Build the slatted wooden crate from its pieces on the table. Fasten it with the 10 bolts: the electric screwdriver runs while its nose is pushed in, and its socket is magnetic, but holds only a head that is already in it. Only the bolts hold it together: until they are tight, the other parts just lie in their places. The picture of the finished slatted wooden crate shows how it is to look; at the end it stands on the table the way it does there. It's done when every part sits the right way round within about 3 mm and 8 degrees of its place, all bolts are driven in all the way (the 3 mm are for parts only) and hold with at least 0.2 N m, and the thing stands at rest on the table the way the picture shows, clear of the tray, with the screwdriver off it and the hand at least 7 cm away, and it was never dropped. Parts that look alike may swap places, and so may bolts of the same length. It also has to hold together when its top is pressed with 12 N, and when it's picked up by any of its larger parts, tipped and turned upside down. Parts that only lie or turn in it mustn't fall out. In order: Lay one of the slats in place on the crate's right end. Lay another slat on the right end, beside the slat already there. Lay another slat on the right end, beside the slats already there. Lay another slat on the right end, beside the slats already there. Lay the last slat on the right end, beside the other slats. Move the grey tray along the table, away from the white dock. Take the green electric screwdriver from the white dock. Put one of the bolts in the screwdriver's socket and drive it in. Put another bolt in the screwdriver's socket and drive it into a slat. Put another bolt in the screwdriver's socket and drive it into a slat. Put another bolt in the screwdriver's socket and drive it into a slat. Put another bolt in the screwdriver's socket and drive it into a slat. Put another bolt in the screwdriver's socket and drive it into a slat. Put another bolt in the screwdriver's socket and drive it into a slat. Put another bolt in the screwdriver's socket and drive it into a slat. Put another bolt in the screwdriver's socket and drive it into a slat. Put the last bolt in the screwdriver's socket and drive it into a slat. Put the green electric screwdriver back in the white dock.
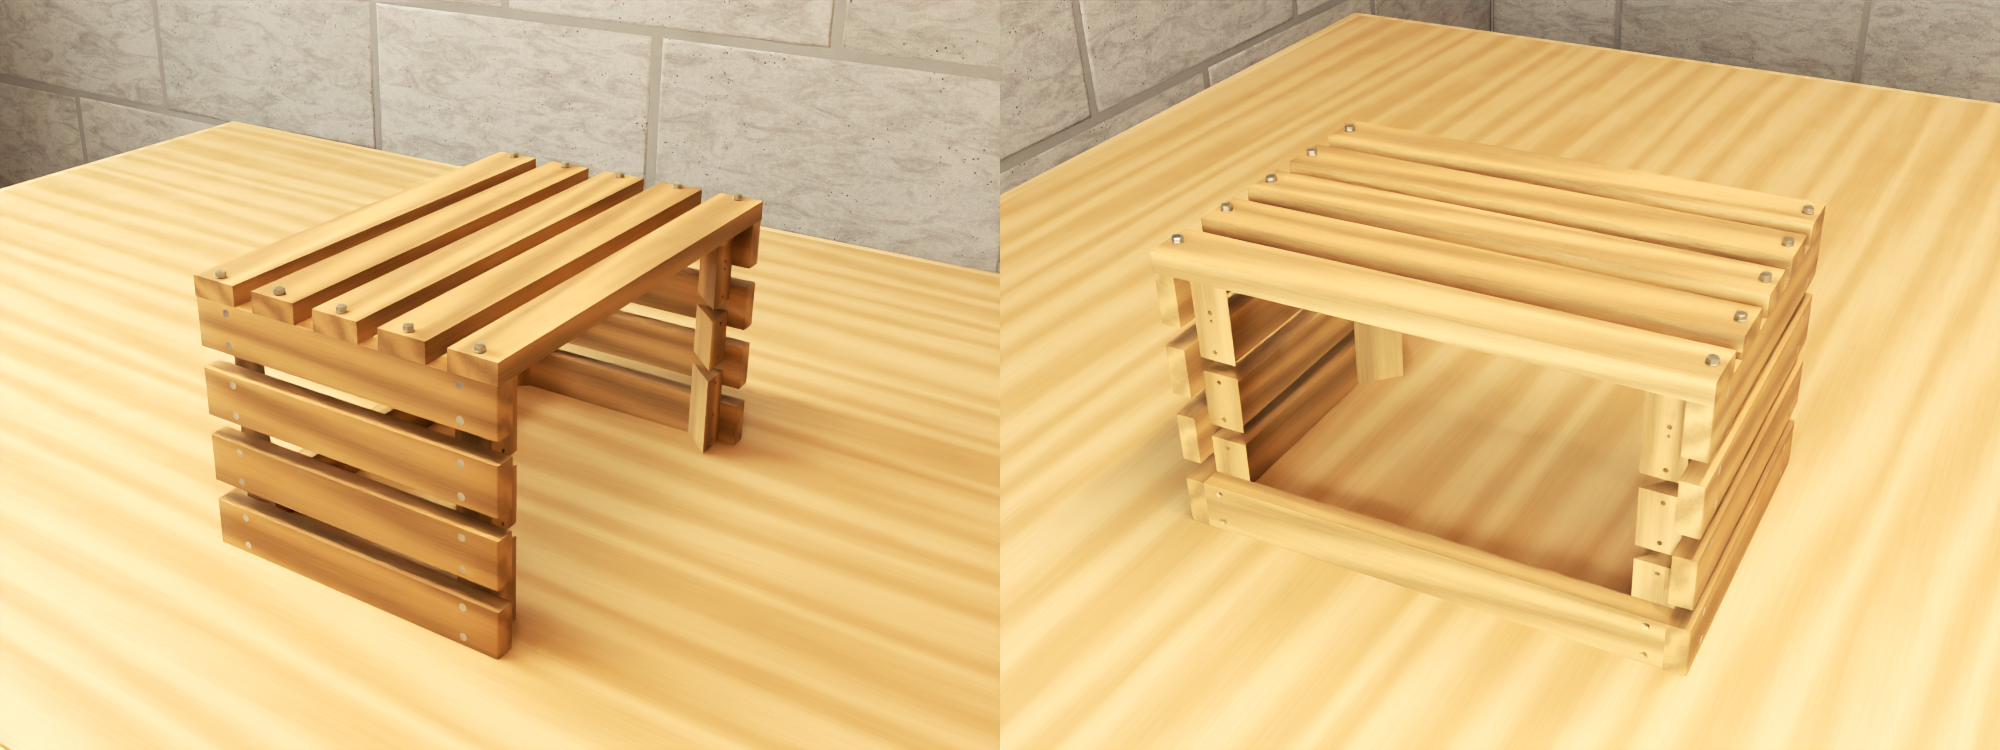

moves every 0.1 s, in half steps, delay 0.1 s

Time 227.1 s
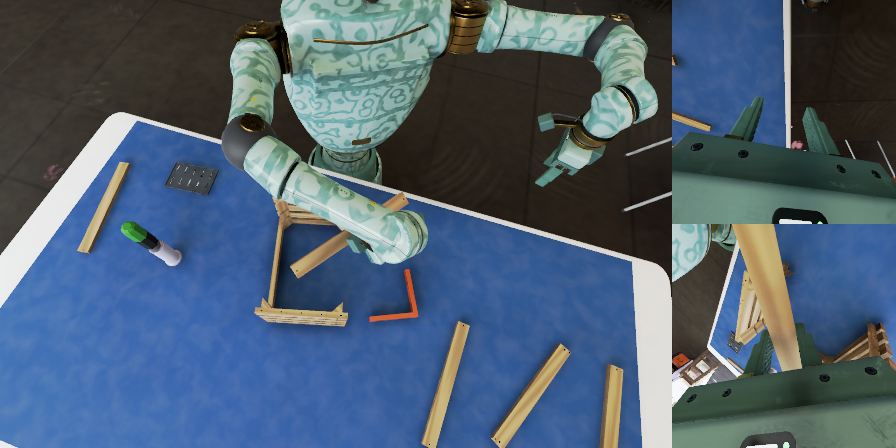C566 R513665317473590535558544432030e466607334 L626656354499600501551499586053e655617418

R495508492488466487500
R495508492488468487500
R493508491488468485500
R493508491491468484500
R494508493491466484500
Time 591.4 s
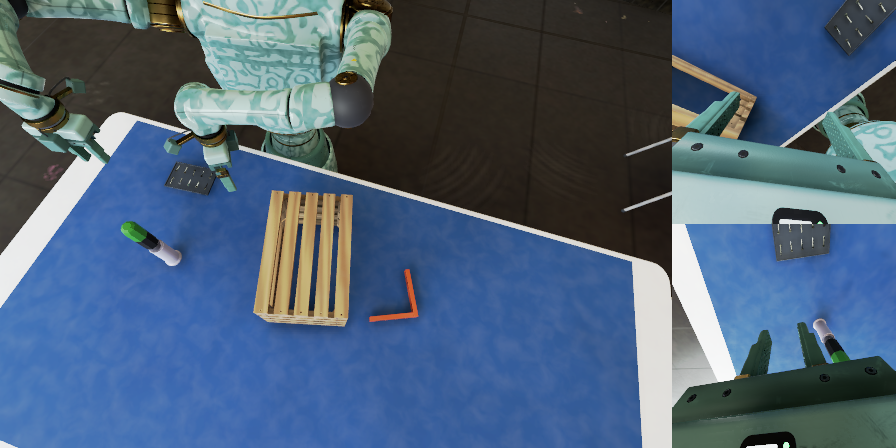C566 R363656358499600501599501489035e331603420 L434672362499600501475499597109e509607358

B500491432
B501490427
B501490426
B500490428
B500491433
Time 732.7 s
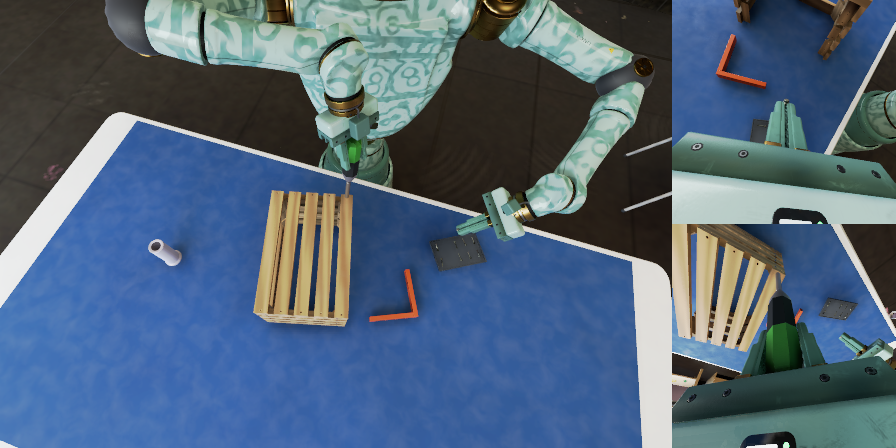C566 R514638345516596477578502563034e433575364 L581679326430571491485498599001e657619390

R499458502
R501458503
R499470502
R500484500
R500492500
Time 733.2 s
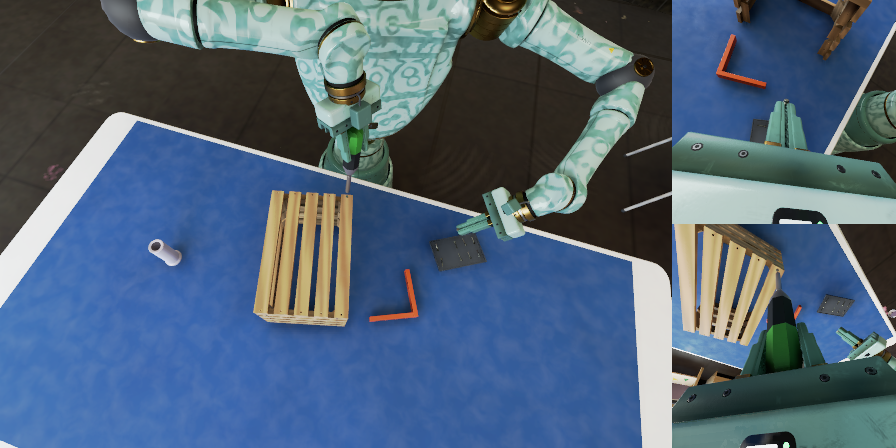C566 R514630346517596477578501563034e433571366 L581679326430571491485498599001e657619390

hold
hold
hold
hold
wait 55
R503498497501500498500
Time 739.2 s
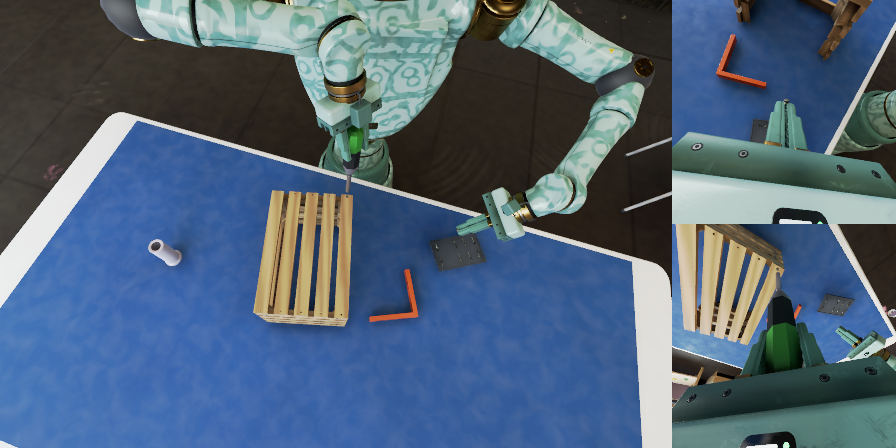C566 R514630345517596477578502563034e433571366 L581679326430571491485498599001e657619390

R509498493502502494500
R518500485504504489500
R527502480506506485500
R530502477506506483500
R532502476504506482500
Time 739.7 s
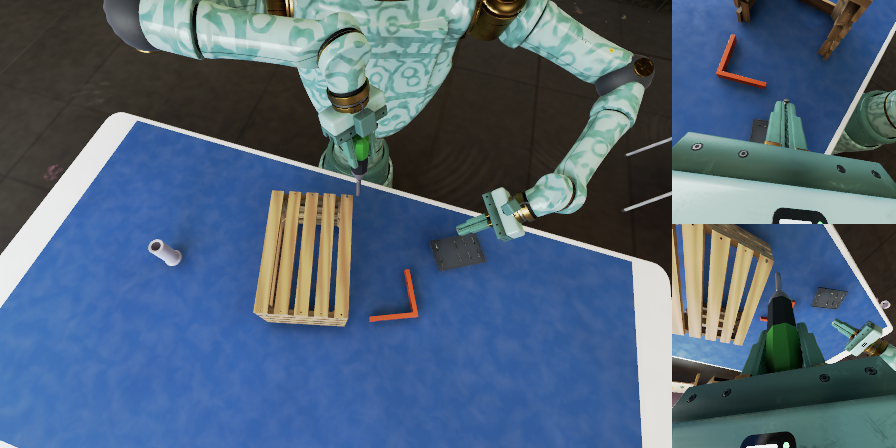C566 R520631341526595480580491559034e434576364 L581679326430571491485498599001e657619390

R533502474505506481500
R533502474505506481500
R533502474505506481500
R533502474505506481500
R533502474505506481500
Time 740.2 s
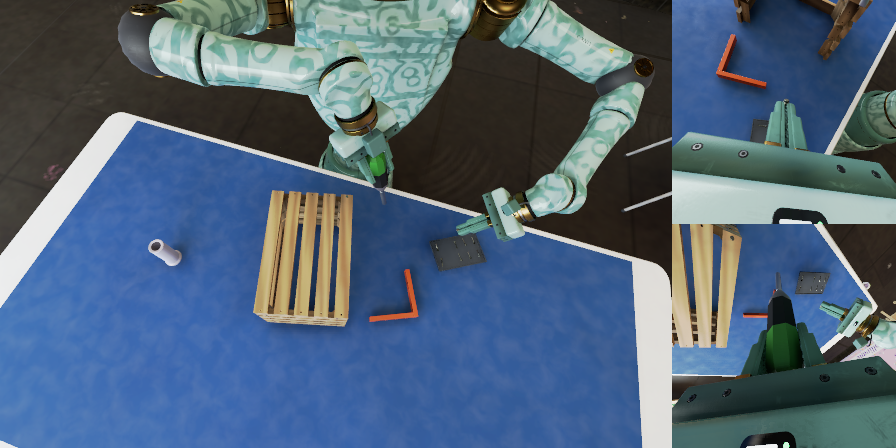C566 R528633333541590483580474554034e435584360 L581679326430571491485498599001e657619390

R533502474505506481500
R533500474503506480500
R533500474503506480500
R533500474505506481500
R533500474506506479500
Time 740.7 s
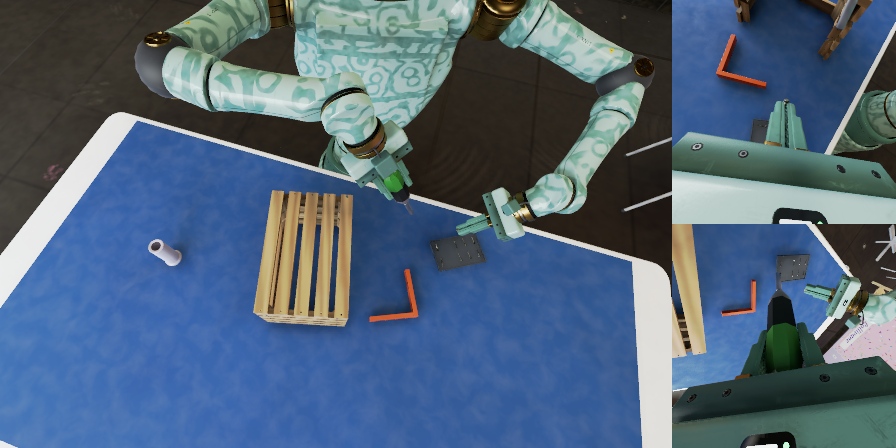C566 R537634326555582484577458548034e438592357 L581679326430571491485498599001e657619390

R532500471504508478500
R531500473503508480500
R532500476503506482500
R534502478503504482500
R532508484501504485500
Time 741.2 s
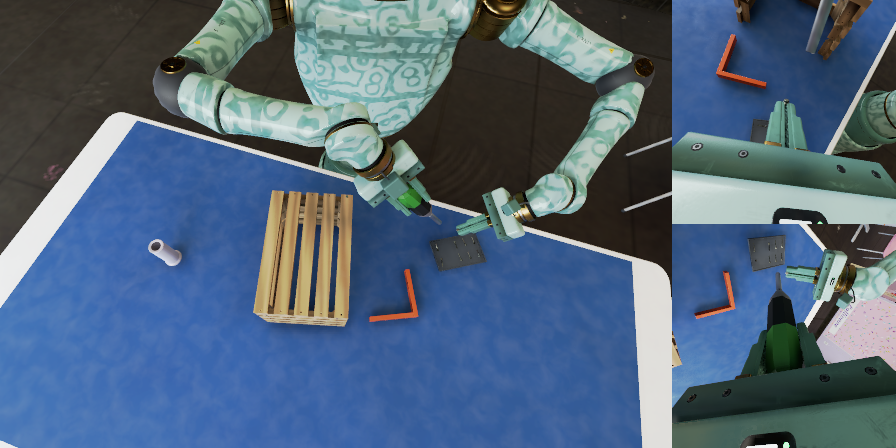C566 R546636318567572483571444542034e441600354 L581679326430571491485498599001e657619390

R529514492502504490500
R522514499
R514512503
hold
R501500503
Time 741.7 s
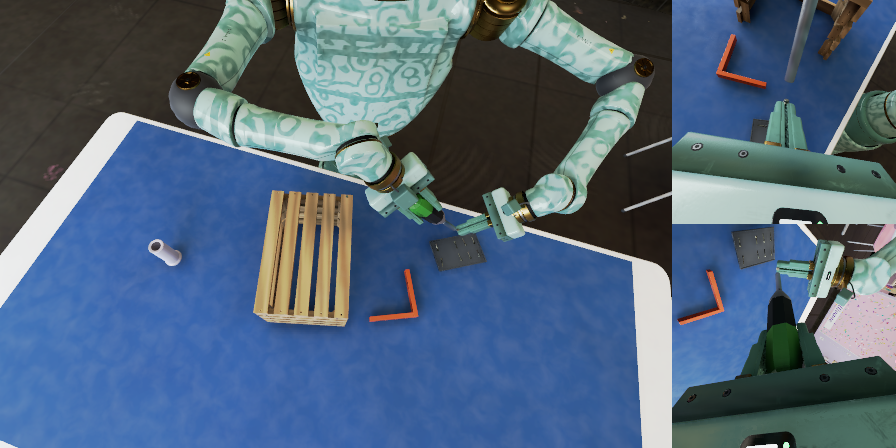C566 R551640317570570483570441540034e445604353 L581679326430571491485498599001e657619390

R499496502499500497500
hold
hold
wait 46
R503500503
R505504504
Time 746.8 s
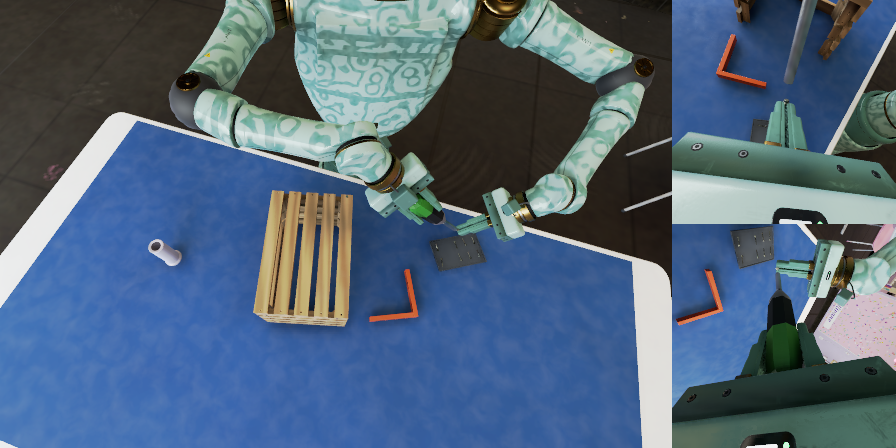C566 R551640317570569482569440541034e445604353 L581679326430571491485498599001e657619390

R506508507
R508510507
R508510507
R509508505
R507506503 L499496502
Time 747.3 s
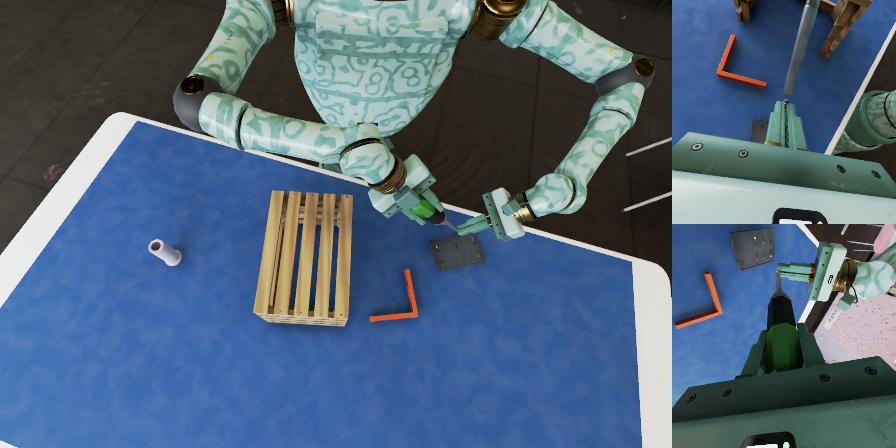C566 R553643318570569482569440541034e447606353 L581679326430571491485498599001e657619390

R507502498
R502500501
R500498506
R499498508 L499498502
R498498510
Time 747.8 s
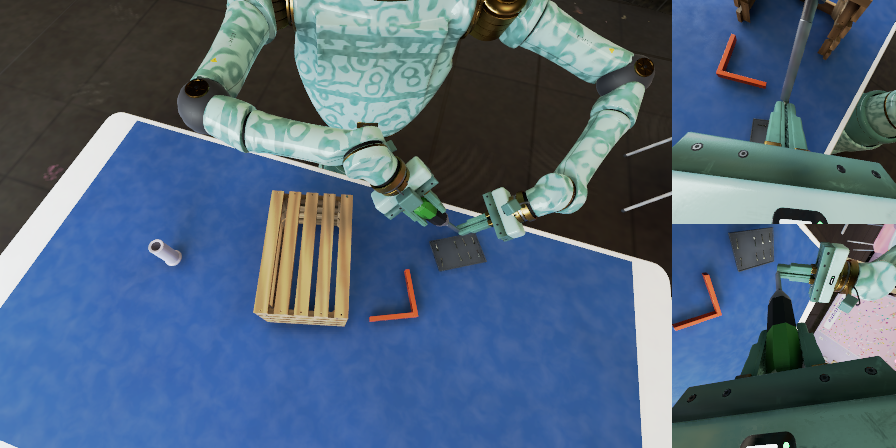C566 R554644318570569482569440541034e447606352 L581679326430571491485498599001e657619390

R500500504
R499500497
R498500495
R498500493
R501498498
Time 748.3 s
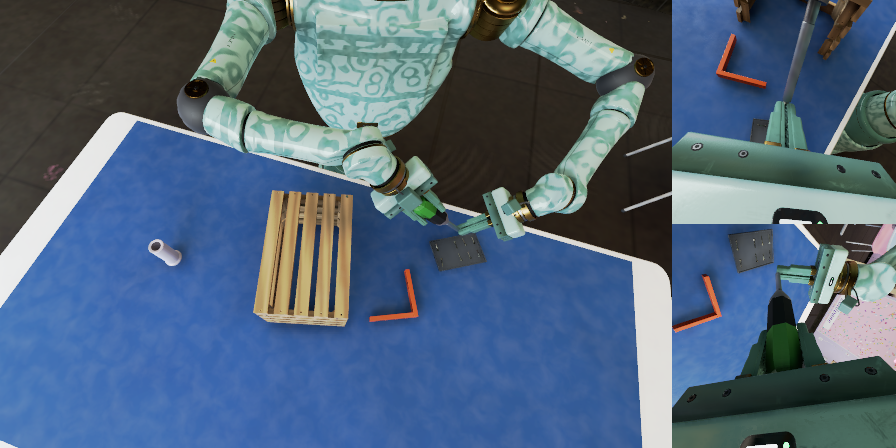C566 R554644318571568483568439541034e447607352 L581679326430571491485498599001e657619390

R503496503 L499498502500502500500
R504496506
R504494508
R500496504
R497500501
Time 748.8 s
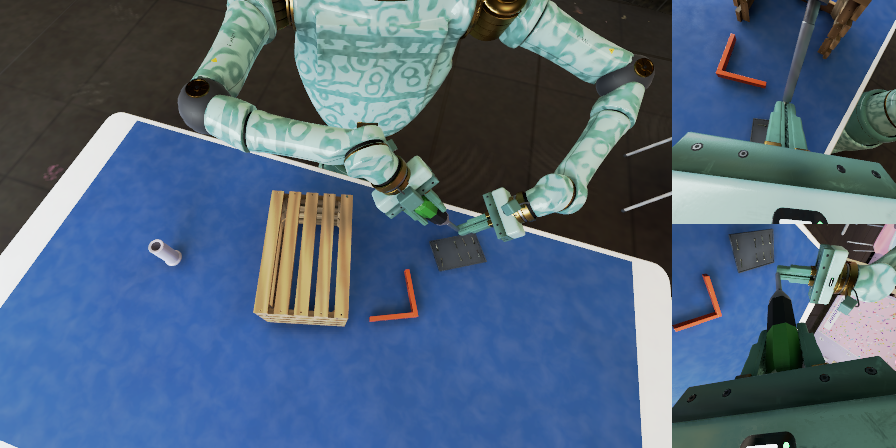C566 R555644319570569482570441541034e448606352 L581679326430571491486498599001e657619390

R496504499
R494504498
R498502499
R502498501
R504496501
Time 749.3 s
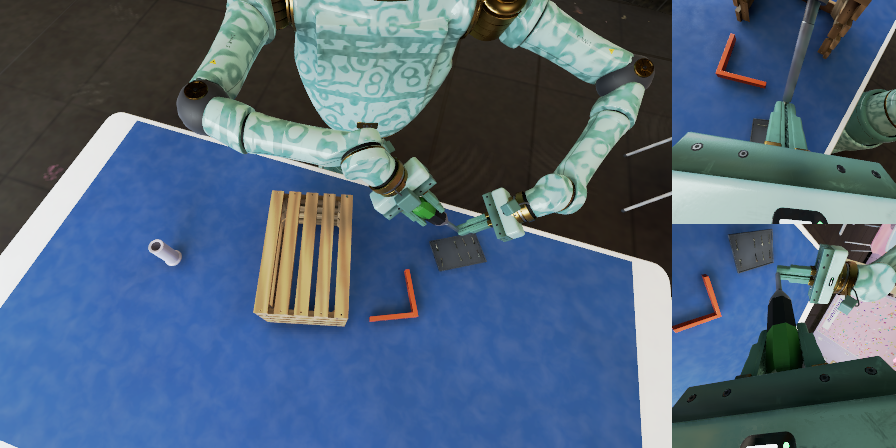C566 R554645318571568483568439541034e447607352 L581679326430571491486498599001e657619390

hold
R501498503
hold
hold
hold
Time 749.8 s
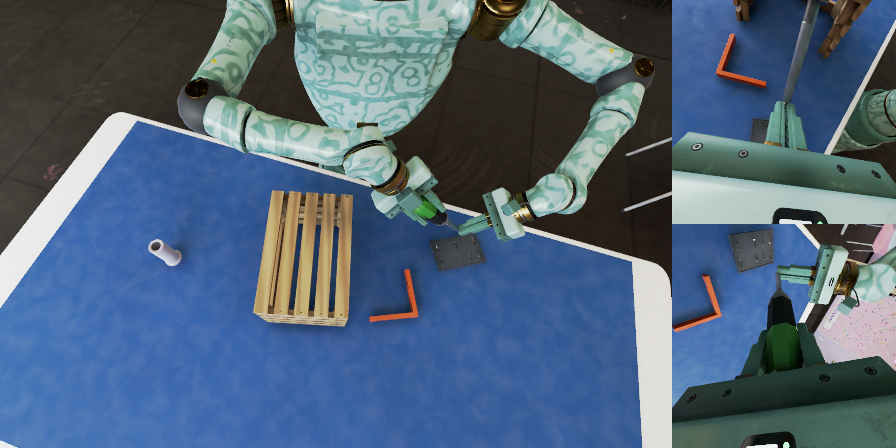C566 R555644318570569482569440541034e447607352 L581679326430571491486498599001e657619390

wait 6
R500500500506508500500
R500500500515518501500
R499500502518524503500
R496498505520524503500
R497498503520524503500e511470500
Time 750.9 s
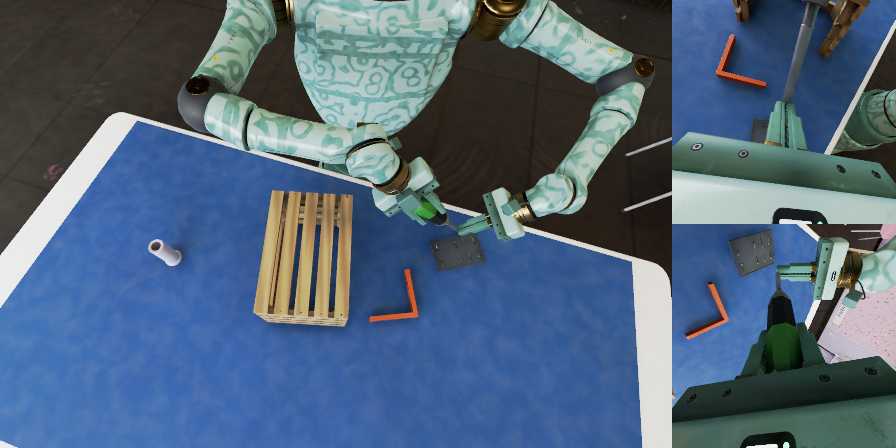C566 R554645318567572481574437525034e449604352 L581679326430571491486498599001e657619390

R497498501522524504500
R496498499522524504500
R497502497520526503500
R496498499520524503500
R497496501520526503500
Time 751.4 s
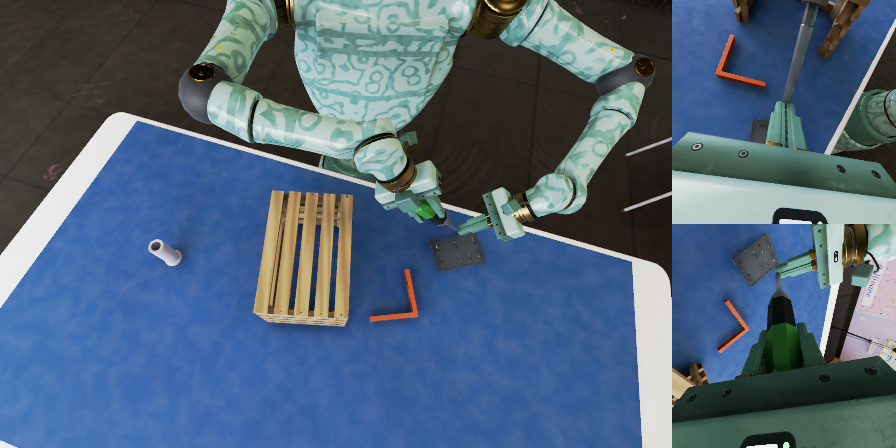C566 R553646318560578481578438494034e452598352 L581679326430571491486498599001e657619390

R498496506518526504500
R500496506518526503500
R499498504520524503500
R496498500521524501500
R495500502521524501500
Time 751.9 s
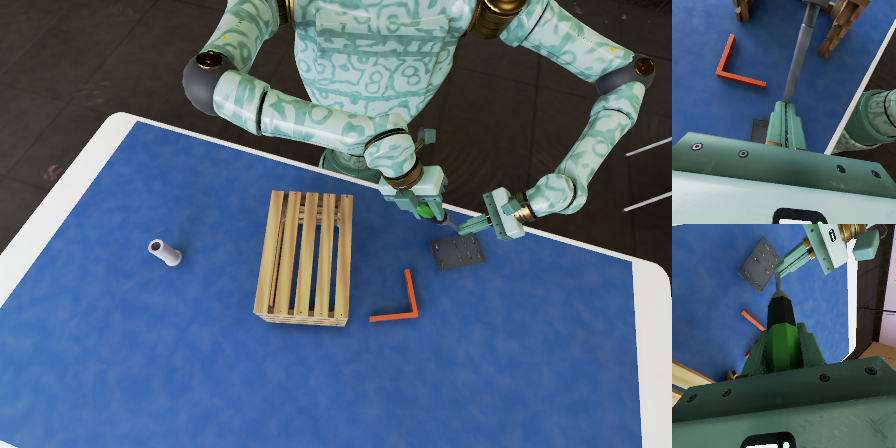C566 R553646319553583483575445465034e456593352 L581679326430571491486498599001e657619390

R497498503520524503500
R499496502514518503500
R499496502
hold
hold
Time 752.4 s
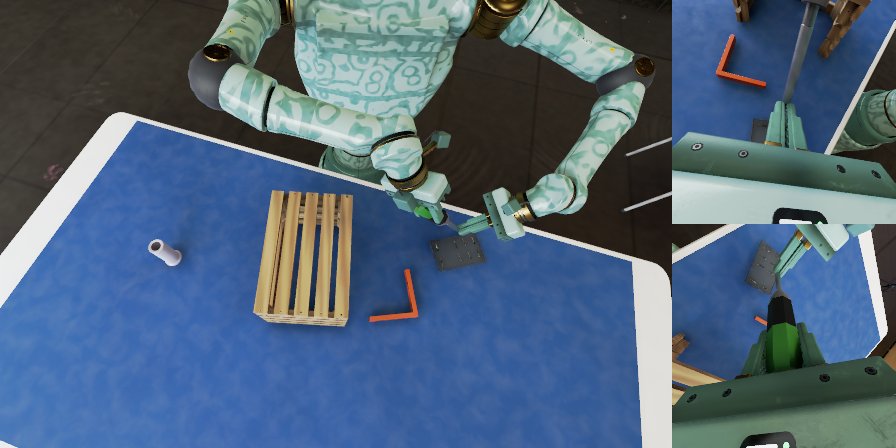C566 R552646320549586485570451448034e458591352 L581679326430571491486498599001e657619390

hold
hold
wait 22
L499500502500500500514
L499500502500500500507
hold
